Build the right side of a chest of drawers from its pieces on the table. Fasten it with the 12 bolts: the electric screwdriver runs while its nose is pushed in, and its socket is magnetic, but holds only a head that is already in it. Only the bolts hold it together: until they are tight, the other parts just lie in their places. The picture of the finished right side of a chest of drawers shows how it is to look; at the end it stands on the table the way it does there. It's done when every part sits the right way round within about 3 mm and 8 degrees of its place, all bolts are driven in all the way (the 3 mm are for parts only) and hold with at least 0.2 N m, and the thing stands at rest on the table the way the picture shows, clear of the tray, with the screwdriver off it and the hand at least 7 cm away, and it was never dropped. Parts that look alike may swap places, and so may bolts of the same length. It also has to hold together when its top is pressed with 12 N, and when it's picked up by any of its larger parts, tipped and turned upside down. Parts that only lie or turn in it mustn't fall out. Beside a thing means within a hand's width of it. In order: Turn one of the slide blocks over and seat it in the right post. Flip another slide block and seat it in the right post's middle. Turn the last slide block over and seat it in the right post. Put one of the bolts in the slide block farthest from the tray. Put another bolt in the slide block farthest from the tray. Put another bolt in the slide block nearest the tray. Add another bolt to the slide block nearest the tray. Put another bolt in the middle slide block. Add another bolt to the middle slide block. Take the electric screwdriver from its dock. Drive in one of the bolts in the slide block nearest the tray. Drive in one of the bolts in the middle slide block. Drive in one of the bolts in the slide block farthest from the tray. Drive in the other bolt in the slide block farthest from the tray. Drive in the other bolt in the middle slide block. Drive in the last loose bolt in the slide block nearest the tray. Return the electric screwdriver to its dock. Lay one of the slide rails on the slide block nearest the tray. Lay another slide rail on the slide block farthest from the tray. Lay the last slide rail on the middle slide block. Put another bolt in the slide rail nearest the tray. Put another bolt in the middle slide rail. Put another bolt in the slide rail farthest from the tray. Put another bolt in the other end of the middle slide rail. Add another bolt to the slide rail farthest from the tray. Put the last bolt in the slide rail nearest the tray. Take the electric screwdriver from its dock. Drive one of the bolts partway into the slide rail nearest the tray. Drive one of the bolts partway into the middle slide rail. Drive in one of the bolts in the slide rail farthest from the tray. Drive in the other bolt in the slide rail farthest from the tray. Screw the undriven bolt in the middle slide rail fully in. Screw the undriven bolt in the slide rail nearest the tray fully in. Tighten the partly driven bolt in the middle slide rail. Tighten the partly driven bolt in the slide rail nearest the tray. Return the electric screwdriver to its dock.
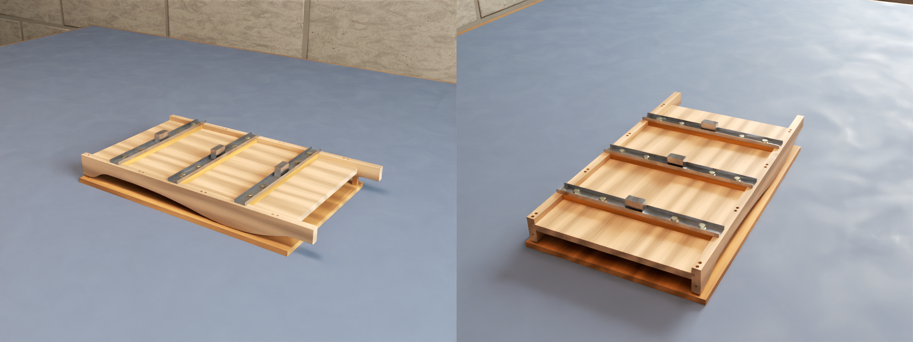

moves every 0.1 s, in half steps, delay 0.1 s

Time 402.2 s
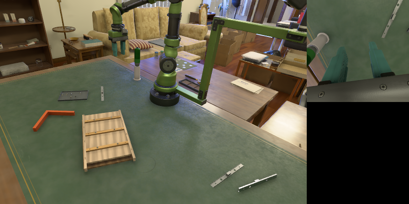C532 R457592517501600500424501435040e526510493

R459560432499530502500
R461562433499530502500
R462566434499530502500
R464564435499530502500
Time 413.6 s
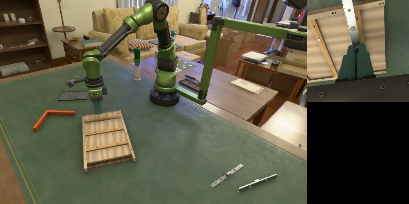C532 R450623422500600500467500594007e506522453

R515528514e512506484
R508522510
R504518505e504508486
R502510501
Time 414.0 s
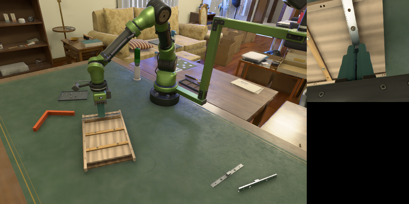C532 R452628425500600500468500595007e508523450

R500506500e507506488
R500506500
R502506501e506506490
R502504501
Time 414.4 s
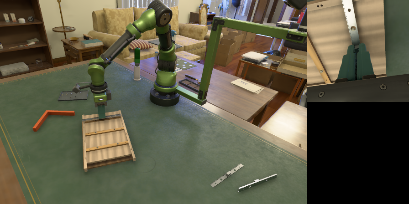C532 R452630425500600500468500595007e509525447

R502504501e505504491
hold
hold
hold
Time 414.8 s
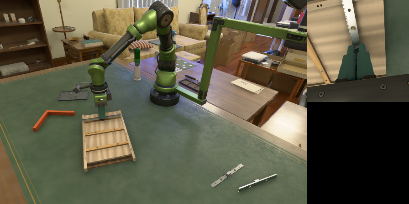C532 R452630425500600500468500595007e511525446

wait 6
R504504500e504504493
R506506501
R508506502e508506491
hold
R505510503
